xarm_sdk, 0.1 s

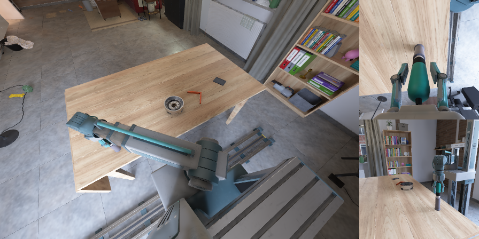R 465 387 158, 1 0 -100, -99 12 -1, 52. Base. Camera 14 136 844, 45 -26 -85, -50 -87 0
arm.set_servo_cartesian([464.9, 387.0, 158.0, -179.7, 0.2, -96.7])
arm.set_gripper_position(463)
base.move(0.0, 0.0, 0.0)

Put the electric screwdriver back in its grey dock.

arm.set_servo_cartesian([465.0, 387.1, 158.1, -179.7, 0.2, -96.7])
arm.set_gripper_position(464)
